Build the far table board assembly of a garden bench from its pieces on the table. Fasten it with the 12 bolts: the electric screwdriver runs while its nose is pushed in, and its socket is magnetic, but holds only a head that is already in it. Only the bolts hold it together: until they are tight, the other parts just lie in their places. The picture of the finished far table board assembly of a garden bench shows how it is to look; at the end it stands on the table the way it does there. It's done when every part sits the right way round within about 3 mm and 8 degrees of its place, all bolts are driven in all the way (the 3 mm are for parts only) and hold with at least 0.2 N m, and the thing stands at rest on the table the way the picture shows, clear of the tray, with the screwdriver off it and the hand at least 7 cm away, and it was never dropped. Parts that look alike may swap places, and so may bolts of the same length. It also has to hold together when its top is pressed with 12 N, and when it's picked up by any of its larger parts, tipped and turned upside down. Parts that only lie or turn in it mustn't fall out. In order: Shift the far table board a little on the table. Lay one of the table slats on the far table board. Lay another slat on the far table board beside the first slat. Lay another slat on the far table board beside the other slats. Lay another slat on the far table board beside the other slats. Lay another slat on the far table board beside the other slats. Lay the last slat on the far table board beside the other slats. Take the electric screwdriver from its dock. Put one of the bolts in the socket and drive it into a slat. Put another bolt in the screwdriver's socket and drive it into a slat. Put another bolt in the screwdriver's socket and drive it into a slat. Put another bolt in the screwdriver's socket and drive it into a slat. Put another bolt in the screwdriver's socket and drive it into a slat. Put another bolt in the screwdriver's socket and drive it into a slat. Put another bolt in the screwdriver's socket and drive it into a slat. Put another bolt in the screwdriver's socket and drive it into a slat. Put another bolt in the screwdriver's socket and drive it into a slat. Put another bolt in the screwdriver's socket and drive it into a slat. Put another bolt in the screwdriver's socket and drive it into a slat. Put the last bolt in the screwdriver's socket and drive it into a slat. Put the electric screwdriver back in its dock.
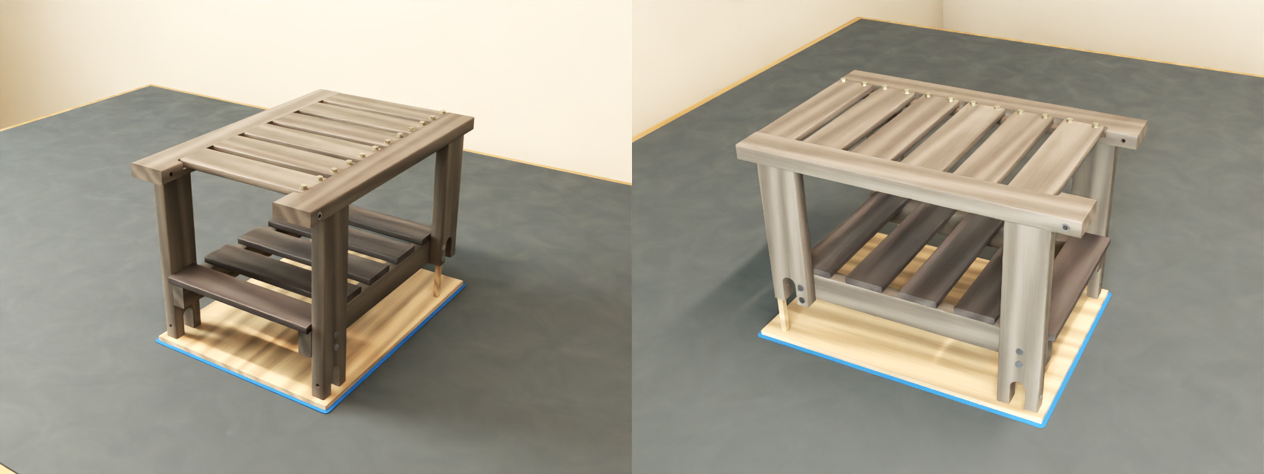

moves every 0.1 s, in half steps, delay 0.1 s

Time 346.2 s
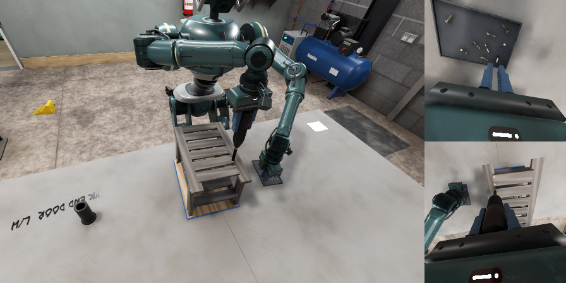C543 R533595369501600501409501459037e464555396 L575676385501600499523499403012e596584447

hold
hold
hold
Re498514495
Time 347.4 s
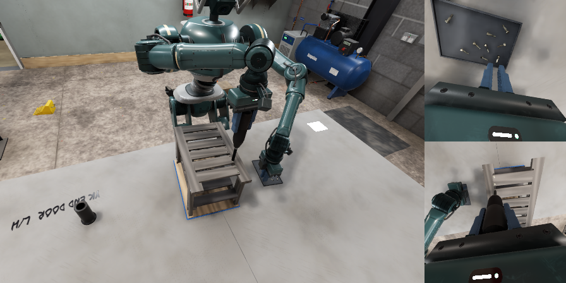C543 R533595369501600501409501459037e465558396 L575676385501600499523499403012e597585447

hold
hold
hold
hold
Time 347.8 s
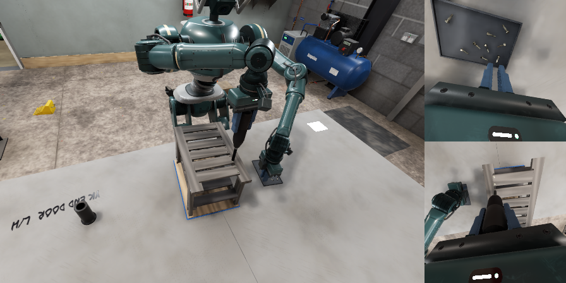C543 R533595369501600501409501459037e465558396 L575676385501600499523499403012e597585447

hold
hold
hold
hold
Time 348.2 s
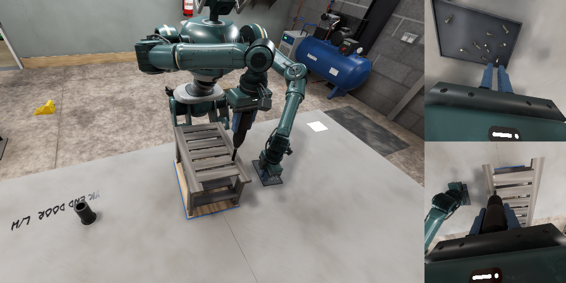C543 R533595369501600501409502459037e465558395 L575676385501600499523499403012e597585447

hold
hold
hold
hold
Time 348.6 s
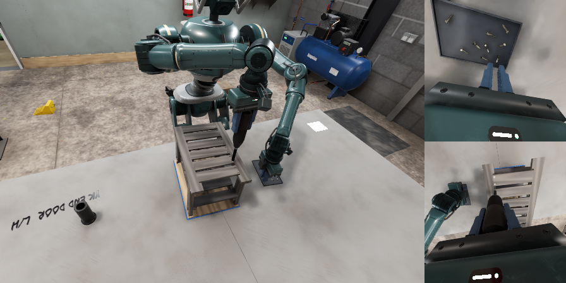C543 R533595369501600501409502459037e465558395 L575676385501600499523499403012e597585447

hold
hold
hold
hold
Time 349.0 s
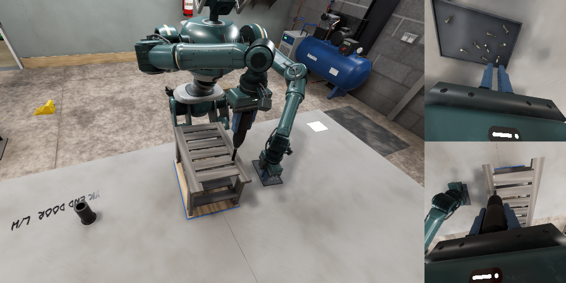C543 R533595369501600501409502459037e465558395 L575676385501600499523499403012e597585447

hold
hold
hold
hold
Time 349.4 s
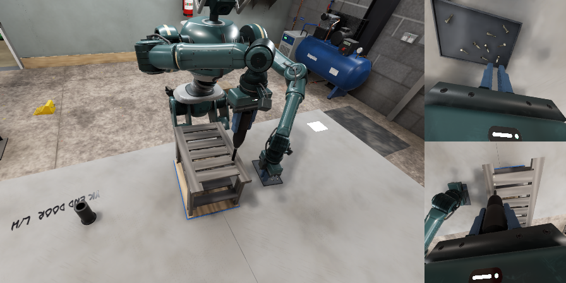C543 R533595369501600501409502459037e465558395 L575676385501600499523499403012e597585447

hold
hold
hold
hold
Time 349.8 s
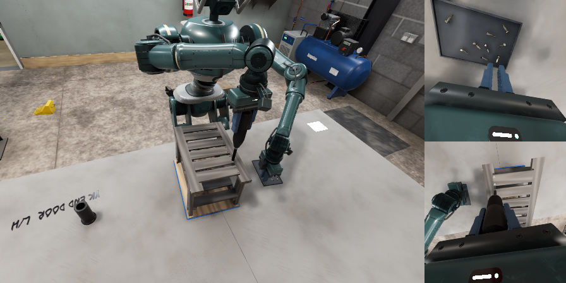C543 R533595369501600501409502459037e465558395 L575676385501600499523499403012e597585447

hold
hold
hold
hold
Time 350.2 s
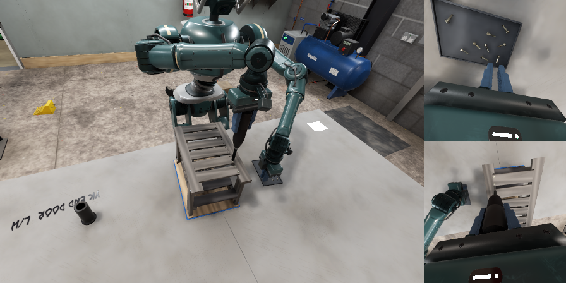C543 R533595369501600501409502459037e465558395 L575676385501600499523499403012e597585447

hold
R499504497
R499498497
R499492497
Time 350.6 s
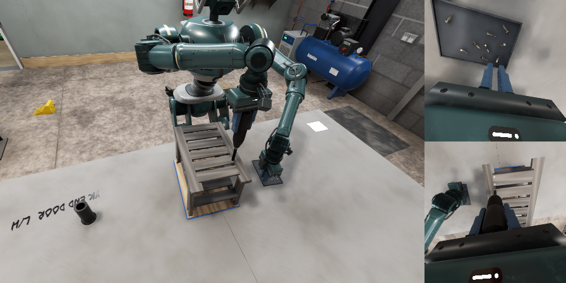C543 R533595369501600501409502459037e465557396 L575676385501600499523499403012e597585447

R500490500 L500500500
hold
hold
R500496500
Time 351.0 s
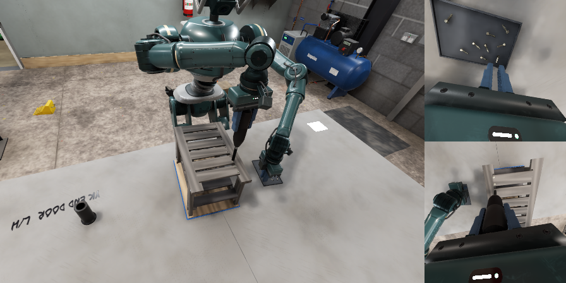C543 R533593368501600501409502459037e465557396 L575676385501600499523499403012e597585447

hold
hold
hold
hold
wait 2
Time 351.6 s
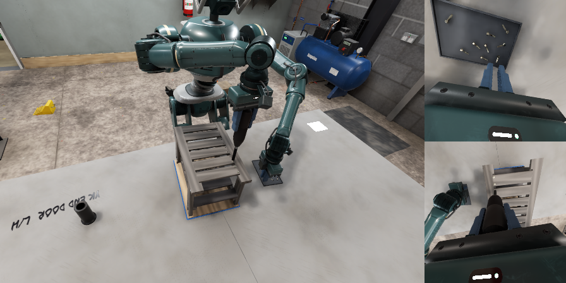C543 R533593368501600501409502459037e465557396 L575676385501600499523499403012e597585447

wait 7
R499500502
R499504502
R500508500
R500508500
R500512500
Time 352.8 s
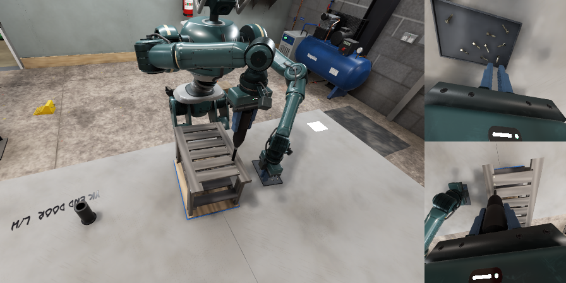C543 R533594368501600501409502459037e465557396 L575676385501600499523499403012e597585447

hold
hold
hold
hold
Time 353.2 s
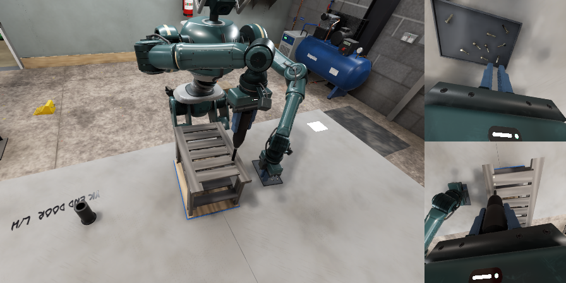C543 R533595369501600501409502459037e465558395 L575676385501600499523499403012e597585447

hold
hold
Re500516496
R501508498
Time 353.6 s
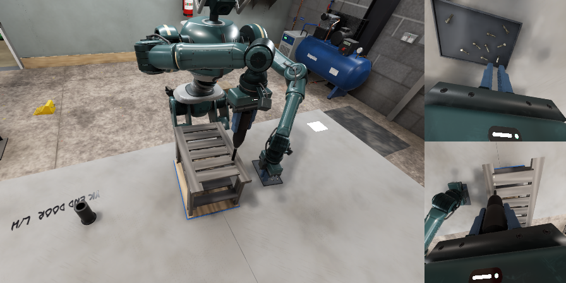C543 R533595369501600501409502459037e465558395 L575676385501600499523499403012e597585447

hold
hold
R499508497
hold
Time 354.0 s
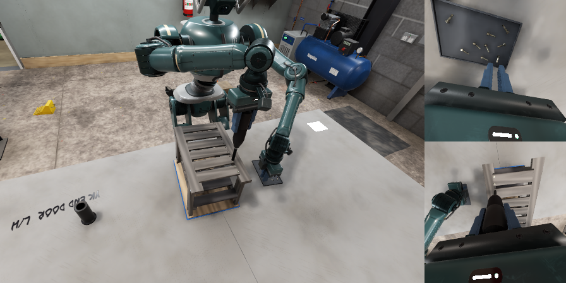C543 R533595369501600501409502459037e465559395 L575676385501600499523499403012e597585447

hold
R501508498
hold
hold
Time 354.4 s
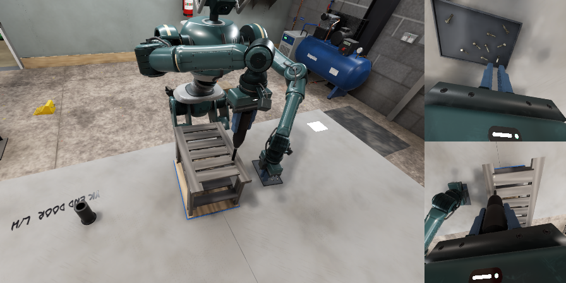C543 R533595369501600501409502459037e465559395 L575676385501600499523499403012e597585447

hold
hold
hold
hold
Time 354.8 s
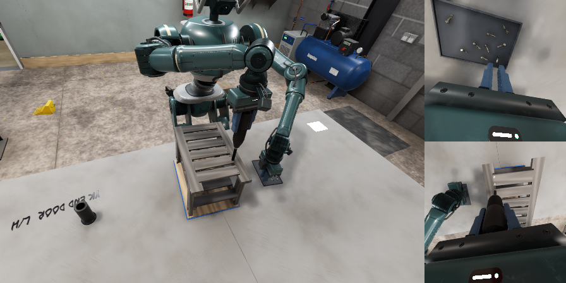C543 R533595369501600501409502459037e465559395 L575676385501600499523499403012e597585447

hold
hold
hold
hold
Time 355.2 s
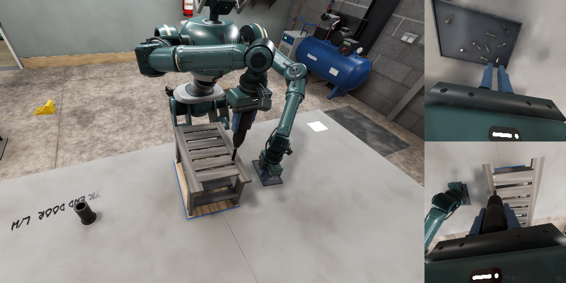C543 R533595369501600501409502459037e465559395 L575676385501600499523499403012e597585447

hold
hold
hold
hold
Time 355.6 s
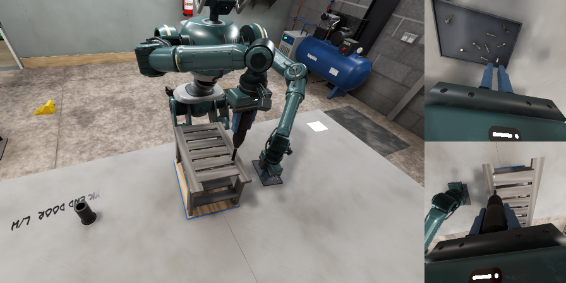C543 R533595369501600501409502459037e465559395 L575676385501600499523499403012e597585447

hold
hold
hold
hold
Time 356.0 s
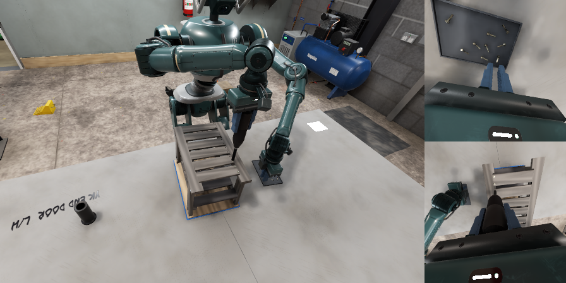C543 R533595369501600501409502459037e465559395 L575676385501600499523499403012e597585447

hold
hold
hold
hold
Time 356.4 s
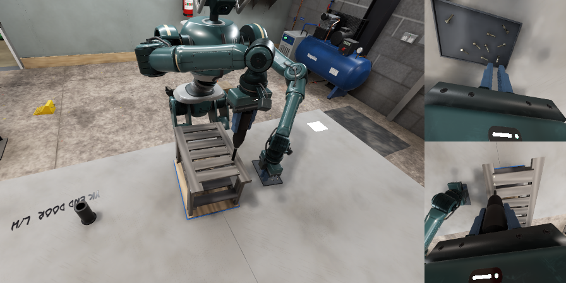C543 R533595369501600501409502459037e465559395 L575676385501600499523499403012e597585447

hold
hold
hold
hold
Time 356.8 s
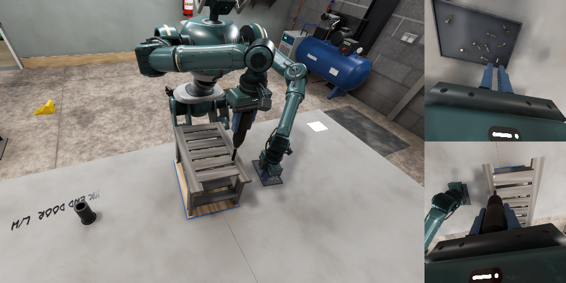C543 R533595369501600501409502459037e465559395 L575676385501600499523499403012e597585447

hold
hold
hold
hold
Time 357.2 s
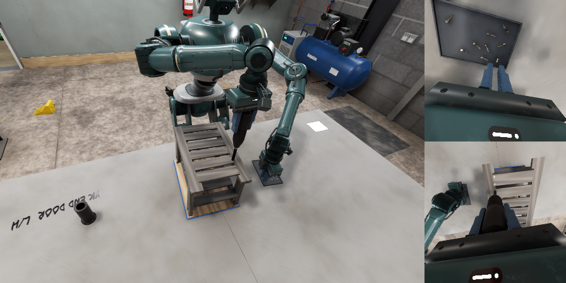C543 R533595369501600501409502459037e465559395 L575676385501600499523499403012e597585447

R501502498
R501496498
R501492498
R501490498
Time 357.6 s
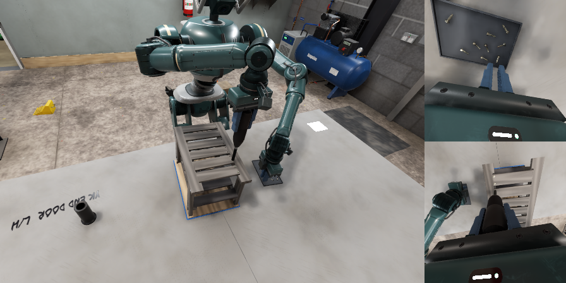C543 R533594369501600501409502459037e465559395 L575676385501600499523499403012e597585447

hold
hold
hold
hold
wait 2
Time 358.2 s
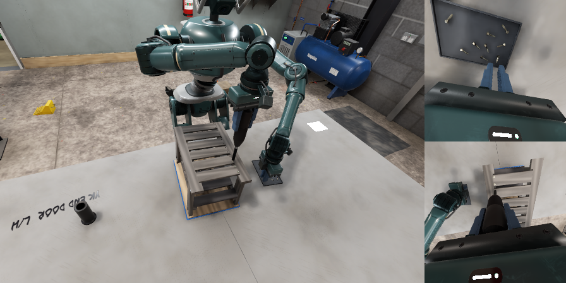C543 R533593368501600501409502459037e466558395 L575676385501600499523499403012e597585447

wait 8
R499502502
R500506500
R500508500
R500510500
R500512500
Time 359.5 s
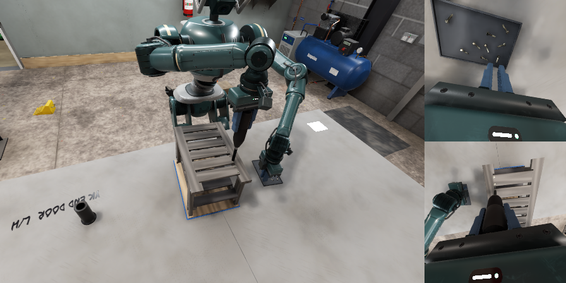C543 R533594368501600501409502459037e465559395 L575676385501600499523499403012e597585447

hold
hold
hold
hold
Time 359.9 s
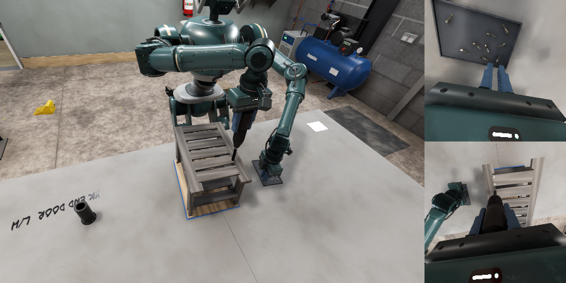C543 R533595369501600501409501459037e465559395 L575676385501600499523499403012e597585447

hold
hold
R499508497
hold
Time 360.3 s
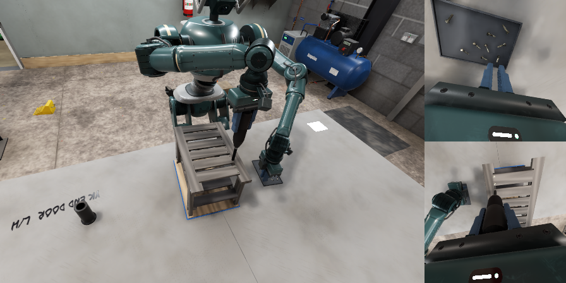C543 R533595369501600501409502459037e465559395 L575676385501600499523499403012e597585447

hold
hold
R499510497
hold
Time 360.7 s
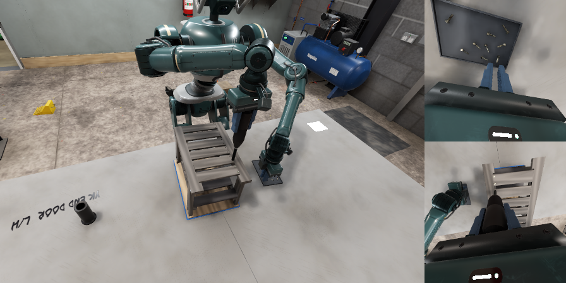C543 R533595369501600501409502459037e465559395 L575676385501600499523499403012e597585447

hold
hold
hold
hold
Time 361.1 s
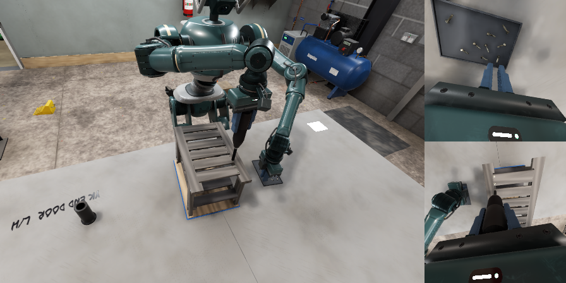C543 R533595369502600501409502459037e465560395 L575676385501600499523499403012e597585447

hold
hold
hold
hold
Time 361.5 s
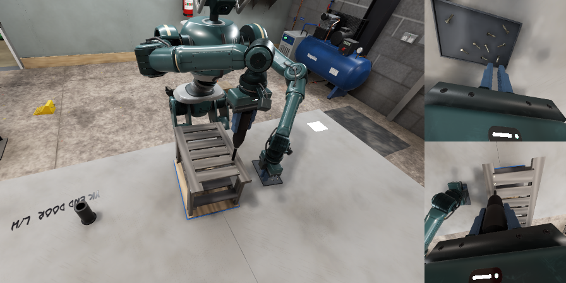C543 R533595369502600501409502459037e465560395 L575676385501600499523499403012e597585447

hold
hold
hold
hold
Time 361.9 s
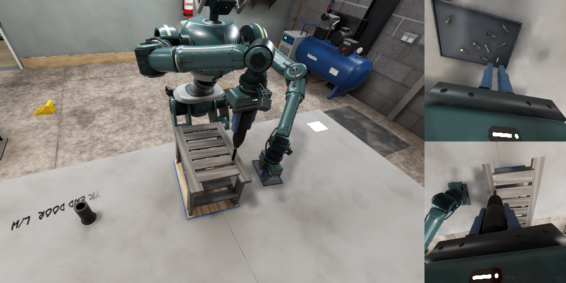C543 R533595369502600501409502459037e465560395 L575676385501600499523499403012e597585447

hold
hold
hold
R501506498
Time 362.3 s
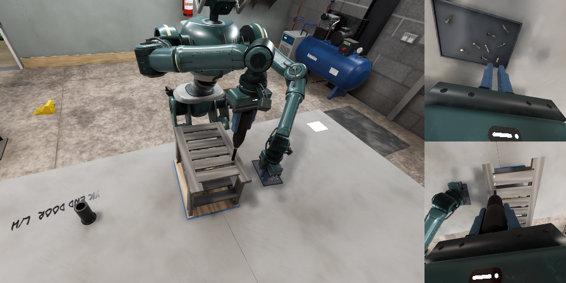C543 R533595369502600501409502459037e465560395 L575676385501600499523499403012e597585447

R501500498
R501494498
R501490498
R501488498e498484504
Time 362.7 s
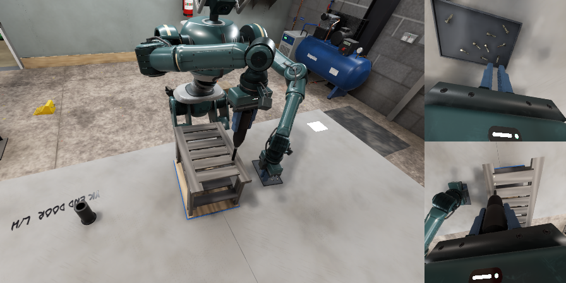C543 R533594369501600501409502459037e465559395 L575676385501600499523499403012e597585447

R500488500
hold
hold
hold
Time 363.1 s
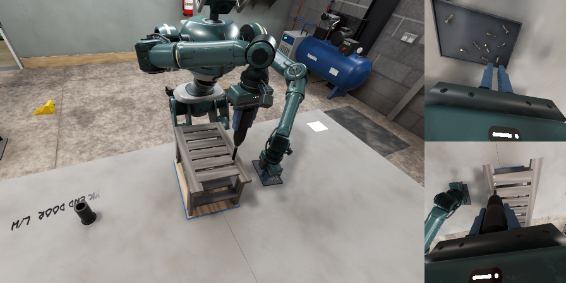C543 R533593369501600501409501459037e465557395 L575676385501600499523499403012e597585447

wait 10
R500498500
hold
hold
R500498500
hold
R500498500
hold
hold
hold
